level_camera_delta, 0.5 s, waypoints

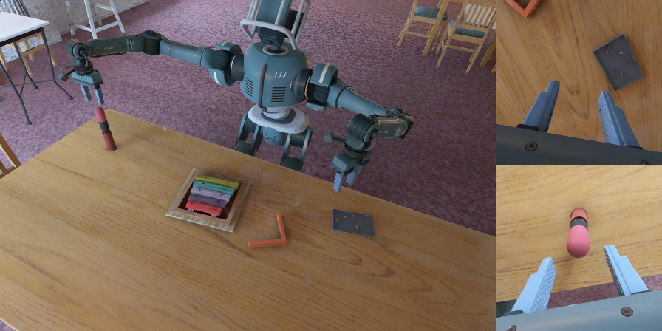R -607 700 1150, 1 100 0, -90 1 43, 58. L 310 690 685, -1 100 1, 83 0 56, 46. Base. Camera 1718, 2 67 74, 100 -3 0

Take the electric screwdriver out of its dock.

R503604503500500500500
